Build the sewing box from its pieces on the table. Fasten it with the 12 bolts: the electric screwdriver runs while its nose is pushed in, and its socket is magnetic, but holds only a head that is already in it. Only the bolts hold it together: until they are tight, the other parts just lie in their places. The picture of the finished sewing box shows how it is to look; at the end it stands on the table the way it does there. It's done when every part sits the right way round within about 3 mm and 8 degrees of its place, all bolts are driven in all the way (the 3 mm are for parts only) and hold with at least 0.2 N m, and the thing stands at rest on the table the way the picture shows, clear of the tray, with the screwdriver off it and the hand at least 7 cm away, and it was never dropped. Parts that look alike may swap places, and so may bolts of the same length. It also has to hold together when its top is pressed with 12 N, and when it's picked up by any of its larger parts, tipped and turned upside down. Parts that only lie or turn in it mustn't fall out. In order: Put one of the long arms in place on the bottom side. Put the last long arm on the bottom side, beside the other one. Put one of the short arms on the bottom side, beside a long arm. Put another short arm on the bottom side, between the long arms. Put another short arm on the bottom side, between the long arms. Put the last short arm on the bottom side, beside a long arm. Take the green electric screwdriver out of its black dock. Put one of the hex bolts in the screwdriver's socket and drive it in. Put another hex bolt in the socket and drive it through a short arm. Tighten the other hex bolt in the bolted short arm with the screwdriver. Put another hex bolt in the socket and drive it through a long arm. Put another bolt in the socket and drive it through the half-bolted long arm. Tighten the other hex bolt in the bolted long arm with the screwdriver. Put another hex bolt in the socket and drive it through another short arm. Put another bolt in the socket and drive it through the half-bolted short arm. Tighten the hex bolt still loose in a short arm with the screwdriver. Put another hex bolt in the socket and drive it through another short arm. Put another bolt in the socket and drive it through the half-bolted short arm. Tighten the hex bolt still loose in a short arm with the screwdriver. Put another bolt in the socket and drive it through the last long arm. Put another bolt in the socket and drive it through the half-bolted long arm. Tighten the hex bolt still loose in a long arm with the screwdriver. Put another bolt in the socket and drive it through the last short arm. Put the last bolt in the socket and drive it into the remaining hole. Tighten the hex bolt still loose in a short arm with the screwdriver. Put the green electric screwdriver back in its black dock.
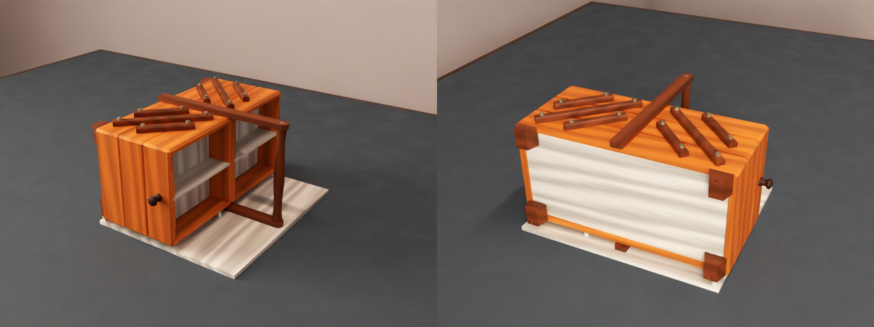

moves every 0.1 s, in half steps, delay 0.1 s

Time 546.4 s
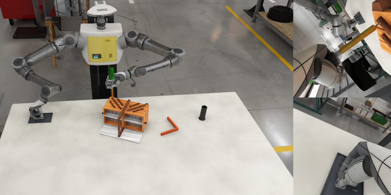C536 R329830622510597480401510499000t519545622i520556623m507547574r489545566e289765695 L452755618469507405595497469000t522436615i522459573m506461573r490464567e565738703

L500504504
L500504502r498489492
Rm500500501 L500502502
L500500502
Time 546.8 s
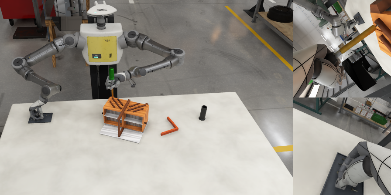C536 R329830622510597480401510499000t519544622i520556624m507547574r489545566e289765695 L452756618469507405595497469000t522436615i522459573m506461573r489464567e565739703

Lm500491489
L502500500
L502500502
L502500506r499490492
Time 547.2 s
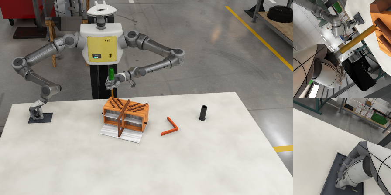C536 R329830622510597480401510499000t519544622i520556624m507547575r489545566e289765695 L452756618469508405595497469000t522436615i522459573m506461573r489464567e565738702

L501500508
L498500506
L496500502r500490492
L496500498
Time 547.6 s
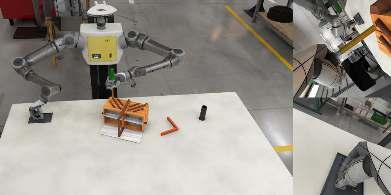C536 R329830622510597480401510499000t519544622i520556624m507547575r489545566e289765695 L452756619469508405595497469000t522436615i522459573m506461573r489464567e565739702

L500500498500500500500
L504500498
L506500502m501491489r499490491
L506498504
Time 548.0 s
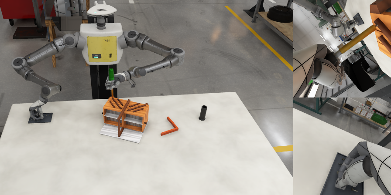C536 R329830622510597480401510499000t519544622i520556624m507547575r489545566e289765695 L452756618469509405595497469000t522436615i522459573m506461573r490464567e565737702

L502498504
Lm500491489
L498500504
hold
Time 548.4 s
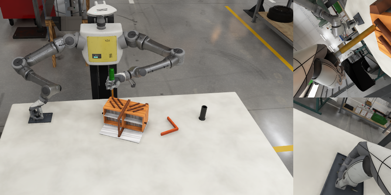C536 R329830622510597480401510499000t519544622i520556624m507547575r489545566e289765695 L452756618469509405595497469000t522436615i522459573m506461573r490464567e565738702

hold
hold
hold
hold
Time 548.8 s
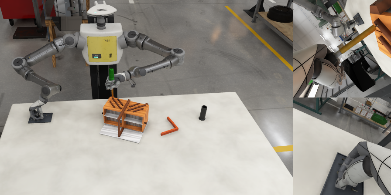C536 R329830622510597480401510499000t519544622i520556624m507547575r489545566e289765695 L452756618469509405595497469000t522436615i522459573m506461573r490464567e565738702

L500498504
Lr499489492
hold
hold
hold
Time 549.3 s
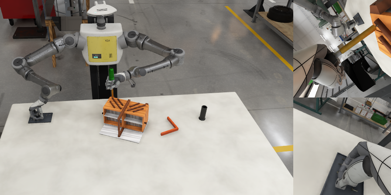C536 R329830622510597480401510499000t519544622i520556624m507547575r489545566e289765695 L452756618469508405595496469000t522436615i522459573m506461573r490464567e565738702

hold
L502498502m499491489
hold
hold
Lm500491489
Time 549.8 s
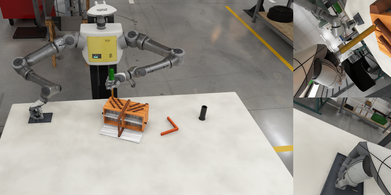C536 R329830622510597480401510499000t519544622i520556624m507547575r489545566e289765695 L452756618469508405595497469000t522436615i522459573m506461573r490464567e565738702

hold
hold
hold
hold
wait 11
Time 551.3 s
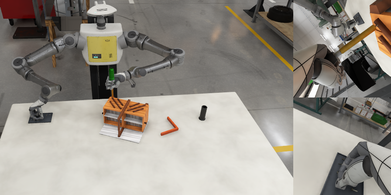C536 R329830622510597480401510499000t519544622i520556624m507547575r489545566e289765695 L452756618469508405595497469000t522436615i522459573m506461573r490464567e565739703

hold
L500498504
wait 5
Lm501491489
hold
hold
Lm500491489
Lr498490491
hold
hold
hold
hold
L500500502
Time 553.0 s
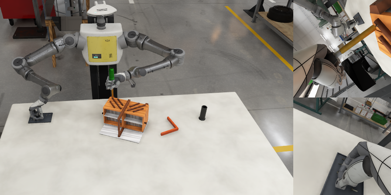C536 R329830622510597480401510499000t519544622i520556624m507547575r489545566e289765695 L452756618469508405595497469000t522436615i522459573m506461573r489464567e565739703

L498502502r499490491
L498504502
L500508502m500491489
L500508502
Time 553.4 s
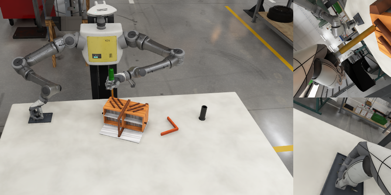C536 R329830622510597480401510499000t519544622i520556624m507547575r489545566e289765695 L452757618469509405595496469000t522436615i522459573m506461573r489464567e565738702

Lr500489492
L502506502
hold
Rt500502499
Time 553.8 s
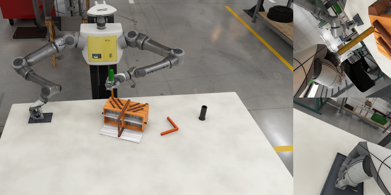C536 R329830622510597480401510499000t519544622i520556624m507547575r489545566e289765695 L452757618469509405595496468000t522436615i522459573m506461573r490464567e564738702

hold
hold
hold
hold
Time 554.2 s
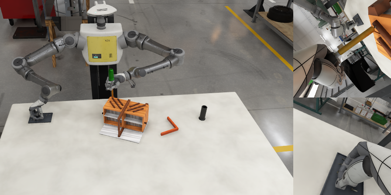C536 R329830622510597480401510499000t519544622i520556624m507547575r489545566e289765695 L452757618469509405595496468000t522436615i522459573m506461573r490464567e564738702

hold
L502504502
hold
hold
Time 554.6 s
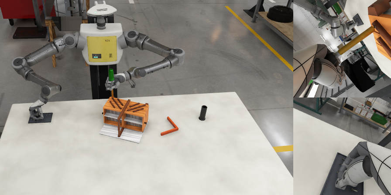C536 R329830622510597480401510499000t519544622i520556624m507547575r489545566e289765695 L452757618469509405595496468000t522436615i522459573m506461573r490464567e564738702

hold
L502504502r499490491
hold
hold
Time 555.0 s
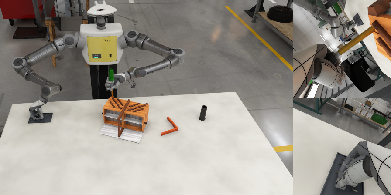C536 R329830622510597480401510499000t519544622i520556624m507547575r489545566e289765695 L452758618469509405595496468000t522436615i522459573m506461573r490464567e565738702

hold
L502504502
hold
hold
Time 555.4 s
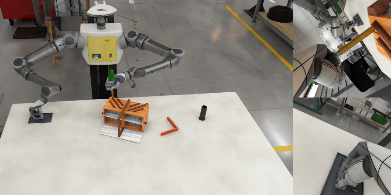C536 R329830622510597480401510499000t519544622i520556624m507547575r489545566e289765695 L452758618469509405595496469000t522436615i522459573m506461573r490464567e565738702

hold
Rt500503499 L500504502
Rt500503499
Rt500503499
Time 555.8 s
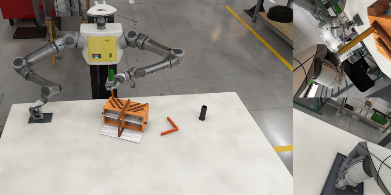C536 R329830622510597480401510499000t519544623i520556624m507547575r489545566e289765695 L452758618469509405595496468000t522436615i522459573m506461573r490464567e564738702

Lr499489492
hold
hold
hold
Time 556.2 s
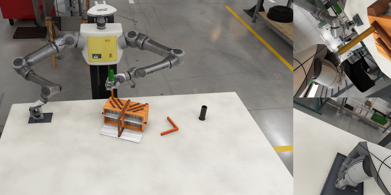C536 R329830622510597480401510499000t519544623i520556624m507547575r489545566e289765695 L452758618469509405595496468000t522436615i522459573m506461573r490464567e564738702

Rt500502498
hold
L502498504
Rt500503499 L504492506
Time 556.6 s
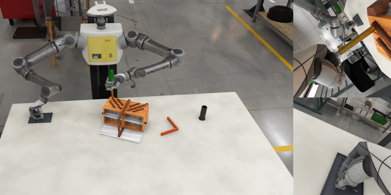C536 R329830622510597480401510499000t519544622i520556624m507547575r489545566e289765695 L452758618469509405595496468000t522436615i522459573m506461573r490464567e565738702

Rt499502500
L502496504
Li501493487m499491489
hold
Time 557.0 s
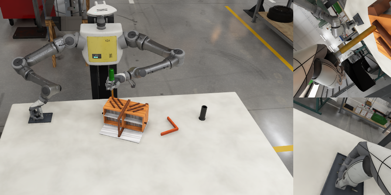C536 R329830622510597480401510499000t519544622i519556624m507547575r489545566e289765695 L452757618469508405595497469000t522436615i522459573m506461573r490464567e565740703

hold
Rt499502499 Lm500491489
Rt499502499 L500496504
R500496502t499502499 L500494504
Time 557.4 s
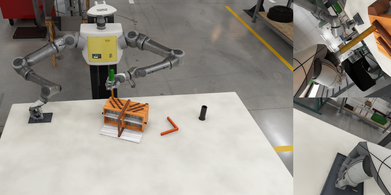C536 R329830622510597480401510499000t519544622i519556624m507547575r489545566e289765695 L452757618469508405595497469000t522436615i522459573m506461573r490464567e565740703

R504490500498500500500t499502499 L500488504
R512482499496498498500t499502500 L500480504
R528474494492492493500t500502500 L498476502
R549470487489484487500 L496476498504500500500i501492488
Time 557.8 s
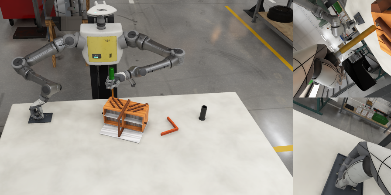C536 R332826621513597477401512496000t519545622i519556624m507547575r489545566e289764694 L452754618469507405595497469000t522436615i522459573m506461573r490464567e565737703

R565468480483478483500i500497498 L493476480510496501500e485472479
R576470475481474479500t500502499i501497498 L487478451520488503500e473478460
R580474473481474477500 L481482429528484508500e458482445
R582476473482474475500 L478490414533480510500e448486438
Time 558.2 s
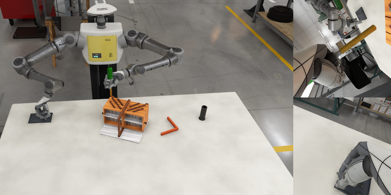C536 R349820615531590470406525477000t519545622i520556624m507547575r489545566e290765693 L450751608475519405597503476000t522436615i522459573m506461573r490464567e560734695

R582472471482472473500 L478496406533478510500e442490436
R584476473482472473500t500503499 L480510404533478512500r498490491e436498438
R584478471484472471500 L480520404533478514500e434502442
R586480470486472469500e517522487 L482524407533478514500m500491489
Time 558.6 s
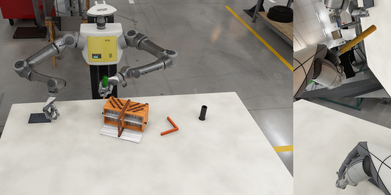C536 R370815607555578469420538455000t519545622i520556624m507547575r489545566e293769691 L446755586487541410598516494000t522436615i522459573m506461573r489464567e546732682

R584482469488472469500i500498499 L482526409531478516500e429512447
R584484471488472469500 L480528408531478518500
R582478469490472469500e529522482 L480520404529478518500
R584478469492472467500 L482524403527478520500r499490492
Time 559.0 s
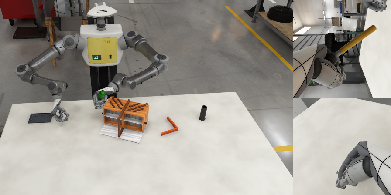C536 R390811600576561477441550437000t519545622i520556624m507547575r489545566e298775687 L443763566495560420595528514000t522436615i522459573m506461573r489464567e530736671

R580480471494474470500 L486526407525478522500
R574484471496476472500 L490528415523480520500i500492488
R558484476495482478500 L492518435517484515500
R535488486497490486500 L496510464509490509500
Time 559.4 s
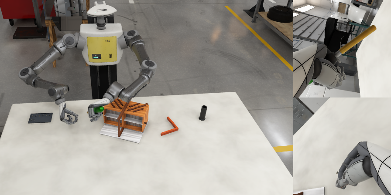C536 R408806594590542491466558426000t519545622i520556624m507547575r489545566e305778682 L440771547495574433587537534000t522436615i521459573m506461573r490464567e509744663

R516492497 L499498486502494504500r500490491
R506496502500498498500
hold
L504498504
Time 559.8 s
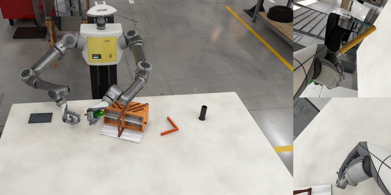C536 R410805594591540493468559426000t519545622i520556624m507547575r489545566e306778681 L440771546495574433586538535000t522436615i521459573m506461573r490464567e506744663

hold
hold
Li501492488r499489492
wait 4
Lm501491489
hold
hold
Lm500491489
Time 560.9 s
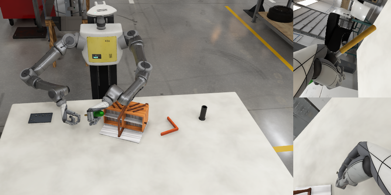C536 R409806594591541492468559426000t519545622i520556624m507547575r489545566e306778681 L440771546495574432586538535000t522436615i522459573m506461573r490464567e506744663

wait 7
Lr498490491
R502492500e503494492 L499498508
R506488496 L497502510m499491489
R511476489 L493512514
R517462481 L489522519
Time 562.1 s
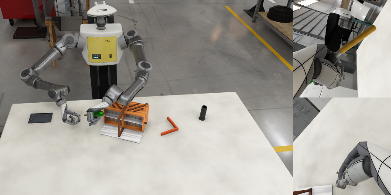C536 R410803592591540492468559426000t519545622i520556624m507547575r489545566e307777679 L439773547495574432586538535000t522436615i522459573m506461573r489464567e507745663

R520456477 L486528523
R517456479 L486530525m500491489
R513466485 L486530525
R511478493 L486528525r500489492
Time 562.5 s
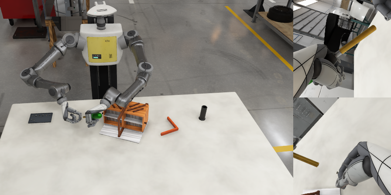C536 R414795588591540492468559426000t519545622i520556624m507547575r489545566e310773673 L435780551495573432586538535000t522436615i522459573m506461573r489464567e509747664

R506488498 L491520521
L495510516502502500500
L497502510
hold
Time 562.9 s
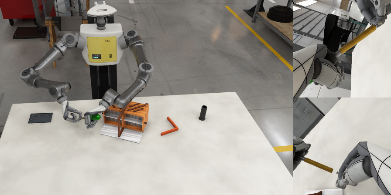C536 R414794587591541492468559426000t519545622i520556624m507547575r489545566e311772673 L433784553495574433586538535000t522436615i522459573m506461573r490464567e509748664

L502496506
Li500492488
hold
Lm501491489
Lr499490491
hold
Lm500491489
hold
hold
hold
Li501492488
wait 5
Lr498490492
hold
R502496502498502502500
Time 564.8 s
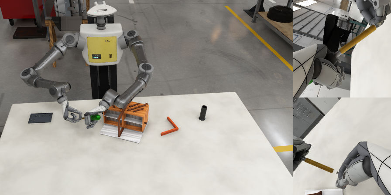C536 R414794587591541492468559426000t519545622i520556624m507547575r489545566e311773673 L434784553495574433586538535000t522436615i522459573m506461573r490464567e509748664

R504494502494512506500
R506492504491520511500e518514493
R508494507489524515500
R508494507487526515500 Lm499491489
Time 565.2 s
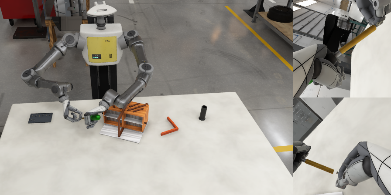C536 R414793586586546479454551427000t519545622i520556624m507547575r489545566e313775672 L434784553495574433586538535000t522436615i522459573m506461573r489464567e509748664

R508496507487526513500 Lr499489492
R508498507487526513500
R506498504487526513500
R508496505487524511500e535516488 Lm500491489r500490491
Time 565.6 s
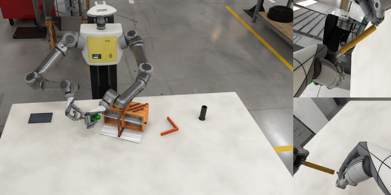C536 R414794586576551461438541433000t519545622i520556624m507547575r489545566e320781670 L434784553495574433586538535000t522436615i522459573m505461573r490464567e509748664

R506496504491514507500
hold
hold
hold
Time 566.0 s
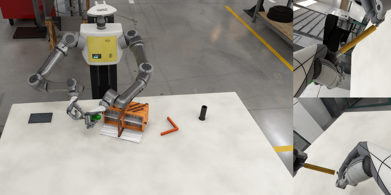C536 R414793585570552452431535437000t519545622i520556624m507547575r489545566e322781670 L434784553495574433586538535000t522436615i522459573m506461573r490464567e509748664

Lm500491489
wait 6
Lr499489492
hold
Lm501491489
Li500492489
hold
hold
Lm500491489
R502498504498502500500
R504496504496504504500 Lr498490491
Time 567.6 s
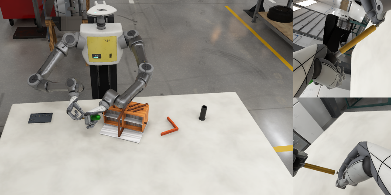C536 R414793585570552452431534437000t519545622i520556624m507547575r489545566e323782670 L434784553495574433586538535000t522436615i521459573m506460573r490464567e509748664

R506494502493506508500
R506492500494506506500 Li501492488
Lm500491489
R504496500
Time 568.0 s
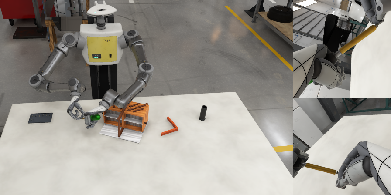C536 R415793584567553447427530438000t519545622i520556624m507547575r489545566e325782669 L434784553495574433586538535000t522436615i522459573m506461573r489464567e509748664

hold
hold
R502496502
R504496504496506506500 Lr499489492
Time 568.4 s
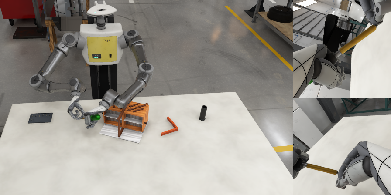C536 R415792584567553447427530438000t519545622i520556624m507547575r489545566e325782668 L434784553495574433586538535000t522436615i522459573m506461573r489464567e509748664

R504496504491510509500
R502496504500500500500
R498496502511488489500 Lr500490491
R498496502513486487500
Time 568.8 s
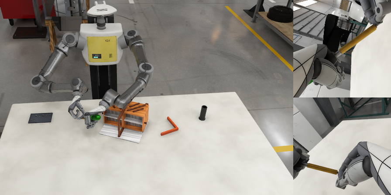C536 R415792584566553446426529439000t519545622i520556624m507547575r489545566e325782668 L434784553495574433586538535000t522436615i522459573m506460573r490464567e509748664

R500496502509490491500
R502498504500498498500
R502498504496504506500e507500492 L502496504500498500500
R504498502493506508500
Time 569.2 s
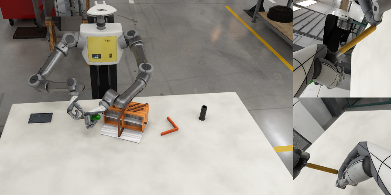C536 R415792585570552451430534437000t519545622i520556624m507547575r489545566e324782669 L434784553495574433586538535000t522436615i522459573m506461573r490464567e509748664

R504498500494506506500 L502494506m499491489
R502498500
R500498500
Lr499490492
